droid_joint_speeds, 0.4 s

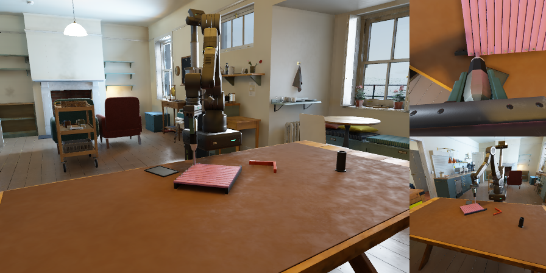R joints 38 30 104 0 46 -80, 330 -296 199, 0 -1 -100, 67 -74 0, 33. Torso joints 490. Base. Camera 1463 -921 415, -84 51 -19, 52 85 -1

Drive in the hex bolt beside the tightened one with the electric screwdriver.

[0.00, 0.00, 0.00, 0.00, 0.00, 0.00, 1.00, 0.000, 0.000, 0.000, 0.000]
